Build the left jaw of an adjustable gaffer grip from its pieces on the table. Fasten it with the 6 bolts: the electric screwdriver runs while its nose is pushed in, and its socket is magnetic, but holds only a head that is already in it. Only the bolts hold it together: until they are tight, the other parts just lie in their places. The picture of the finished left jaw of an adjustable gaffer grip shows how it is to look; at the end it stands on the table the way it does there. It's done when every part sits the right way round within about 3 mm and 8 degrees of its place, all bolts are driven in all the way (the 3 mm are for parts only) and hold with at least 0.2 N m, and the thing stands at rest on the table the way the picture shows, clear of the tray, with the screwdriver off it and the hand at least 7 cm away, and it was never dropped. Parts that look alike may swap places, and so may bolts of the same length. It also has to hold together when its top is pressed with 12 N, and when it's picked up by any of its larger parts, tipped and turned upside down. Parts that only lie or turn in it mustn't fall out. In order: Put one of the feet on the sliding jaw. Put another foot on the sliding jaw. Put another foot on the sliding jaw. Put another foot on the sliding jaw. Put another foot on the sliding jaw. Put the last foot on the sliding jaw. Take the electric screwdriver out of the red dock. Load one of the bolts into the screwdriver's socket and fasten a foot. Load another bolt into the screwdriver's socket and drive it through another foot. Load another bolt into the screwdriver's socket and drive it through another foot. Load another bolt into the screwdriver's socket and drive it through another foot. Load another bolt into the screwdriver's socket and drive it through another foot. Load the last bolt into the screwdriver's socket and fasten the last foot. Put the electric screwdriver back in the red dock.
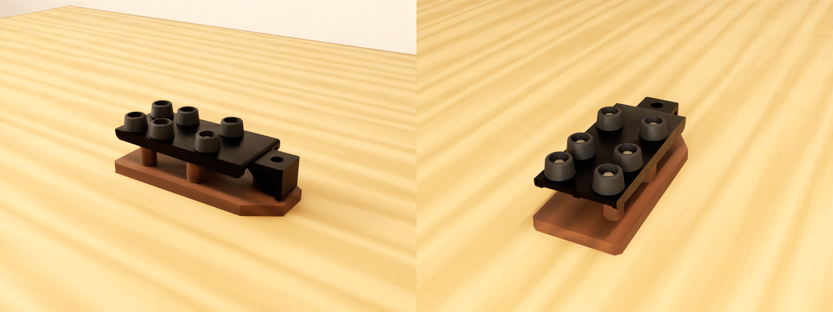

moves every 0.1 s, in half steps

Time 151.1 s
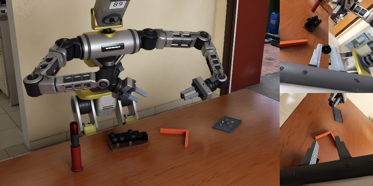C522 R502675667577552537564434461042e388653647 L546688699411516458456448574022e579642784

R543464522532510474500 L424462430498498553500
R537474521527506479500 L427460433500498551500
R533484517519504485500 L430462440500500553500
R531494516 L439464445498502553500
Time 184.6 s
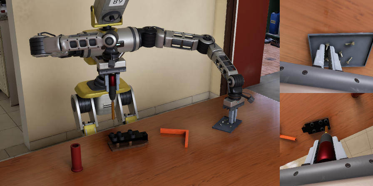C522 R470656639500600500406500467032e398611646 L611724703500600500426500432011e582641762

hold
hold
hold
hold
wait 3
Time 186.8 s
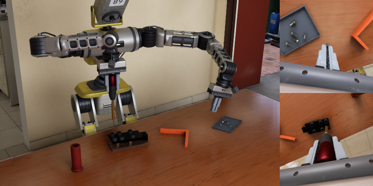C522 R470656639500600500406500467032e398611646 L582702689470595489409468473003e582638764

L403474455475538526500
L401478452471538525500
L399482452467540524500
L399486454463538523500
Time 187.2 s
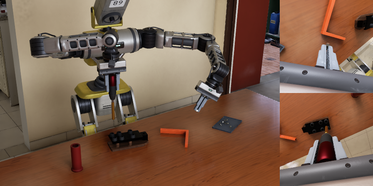C522 R470656639500600500406500467032e398611646 L560697679449584482414450509003e582639759

L399488454463534523500
L401492454461532523500
L403494453459532521500
L402494450455530520500
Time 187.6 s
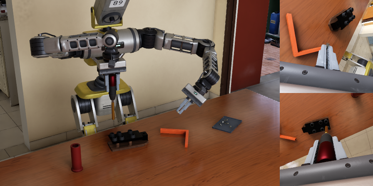C522 R470656639500600500406500467032e398611646 L538696668431568476430444545003e580646753

L399492452453528521500
L401494454453524520500e477542461
L403496455456522518500
L405496453456518516500
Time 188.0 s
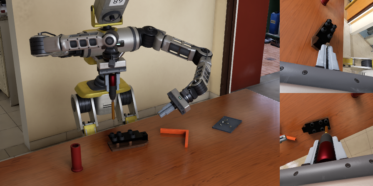C522 R470656639500600500406500467032e398610646 L516694658417547471449456574003e575655744

L406500451454516516500
L406502451452514517500
L405506455450512517500
L412506459450508515500
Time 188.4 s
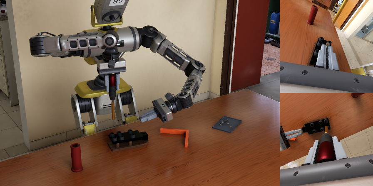C522 R470656639500600500406500467032e398610646 L496695648409526468463480591003e564669734

L419506464455506514500
L428506470469504510500
L437504476485502505500
L441504478
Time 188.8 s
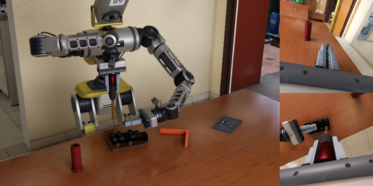C522 R470656639500600500406500467032e398610646 L480696641406511467467500594003e552679727

L445506481e475502471
L456506485
L471504490
L487502495
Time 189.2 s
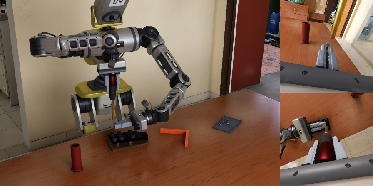C522 R470656639500600500406500467032e398611646 L470697638406511467467500594003e547680722

hold
L500500500
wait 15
R500500498
R501504496
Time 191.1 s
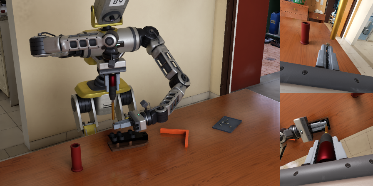C522 R470656639500600500406500467032e398611646 L469697638406511467467500594003e547680722

R503506494
R503508494
R503508494
R500508498
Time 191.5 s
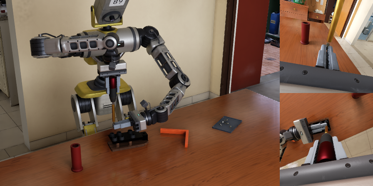C522 R470658637500600500406500467032e399612646 L469697638406511467467500594003e547680722

R500508500
R500506500
R500506500
R500506500
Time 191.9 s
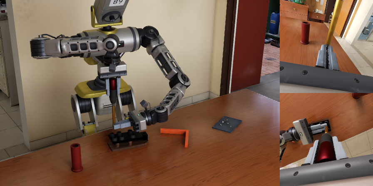C522 R470660637500600500406500467032e399612646 L469697638406511467467500594003e547680722

R500508502
R500508502 L500496500500500500509
R500508500
R500510500
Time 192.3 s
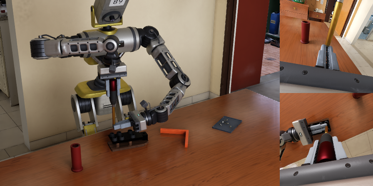C522 R470661638500600500406500467032e399613646 L470698638406512467467500594004e547680722

R500512500
hold
hold
hold
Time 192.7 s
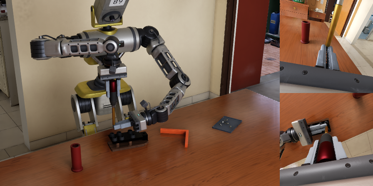C522 R470662638500600500406500467032e399613645 L470698638406512467467500594004e547679722

hold
R500498500
R500494500
hold
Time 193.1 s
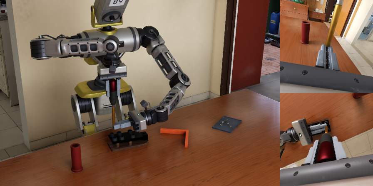C522 R470661637500600500406500467032e399613646 L469697638406511467467500594004e547680722

hold
hold
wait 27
L500500500500500500540
hold
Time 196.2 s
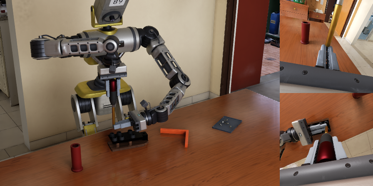C522 R470661637500600500406500467032e399613646 L470697638406511467467500594004e547680722

hold
hold
hold
L500508500501500494500
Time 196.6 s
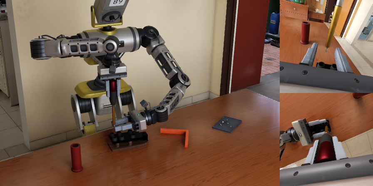C522 R470661637500600500406500467032e399613646 L469697638406511467467500594044e547680722

R500500500 L500516500505500485500
R500510500 L498524500509500475500
R500524498 L498532500512500468500
R502534498 L498534500513500466500
